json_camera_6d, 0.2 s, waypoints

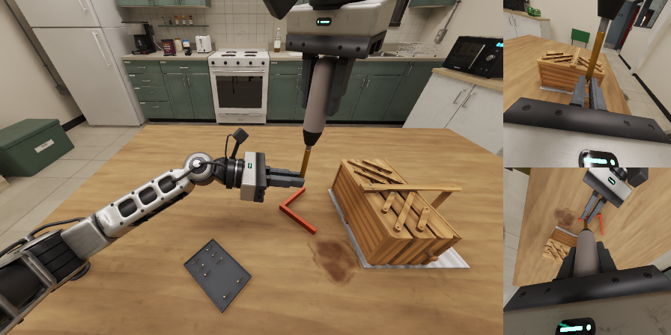R 110 -105 294, 9 72 69, -69 -45 57, 36. L 99 26 397, 99 10 6, -2 63 -78, 9. Base. Camera 485, 0 -78 -62
{"right": {"position": [0.110, -0.105, 0.294], "rotation": [-0.719, 0.526, -0.454, -0.689, -0.453, 0.565], "gripper": 0.036}, "left": {"position": [0.099, 0.026, 0.397], "rotation": [0.117, -0.774, -0.623, -0.019, 0.625, -0.780], "gripper": 0.009}, "base": [0.000, 0.000, 0.000]}

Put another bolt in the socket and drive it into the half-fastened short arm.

{"right": {"position": [0.111, -0.106, 0.292], "rotation": [-0.719, 0.526, -0.455, -0.690, -0.453, 0.565], "gripper": 0.026}, "left": {"position": [0.093, 0.029, 0.399], "rotation": [0.122, -0.776, -0.619, -0.020, 0.621, -0.783], "gripper": 0.009}, "base": [0.000, 0.000, 0.000]}
